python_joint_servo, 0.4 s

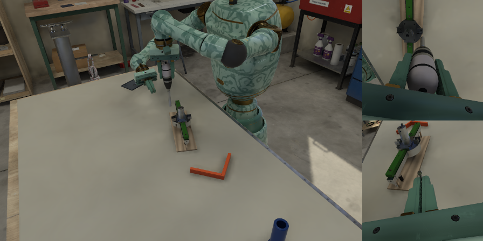R joints 62 40 -65 90 -71 57 -88, 522 -51 113, 0 92 -38, 100 0 -1, 2. L joints 109 32 -79 93 -133 134 74, 521 157 281, -1 2 -100, 88 -48 -2, 36. Torso joints 255. Base. Camera 908 1126 779, -34 -75 -57, -90 44 -5
right.servo_j([1.087, 0.705, -1.142, 1.566, -1.244, 0.996, -1.537])
right.gripper.move(0.002)
left.servo_j([1.899, 0.564, -1.382, 1.621, -2.317, 2.338, 1.285])
left.gripper.move(0.036)
torso.move(0.255)
base.move(0.000, 0.000, 0.000)

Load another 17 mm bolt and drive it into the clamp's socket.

right.servo_j([1.087, 0.705, -1.141, 1.567, -1.244, 0.996, -1.537])
right.gripper.move(0.000)
left.servo_j([1.934, 0.303, -1.385, 1.450, -2.309, 2.342, 1.346])
left.gripper.move(0.001)
